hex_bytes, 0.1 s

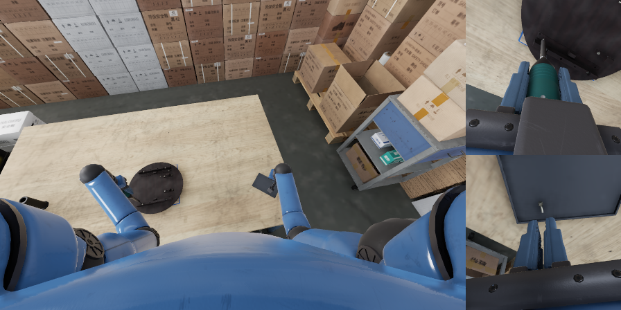R 244 944 377, 9 98 19, -91 0 42, 9. L -502 809 258, 0 100 0, 86 0 51, 36. Base. Camera 993, 0 87 50, 100 0 0

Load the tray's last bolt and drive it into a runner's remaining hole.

80C801844800800800E577FB7FE80C800800800B76800800800
